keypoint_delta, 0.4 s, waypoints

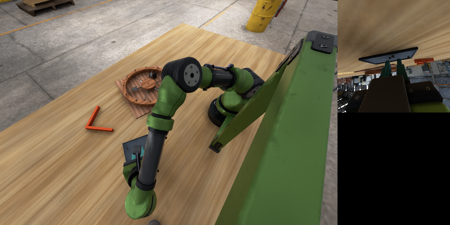R -121 500 136, -26 66 71, -94 0 -34, 19. Camera 534, 0 83 55, 100 0 0

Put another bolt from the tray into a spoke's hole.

R499513499494501498507501502
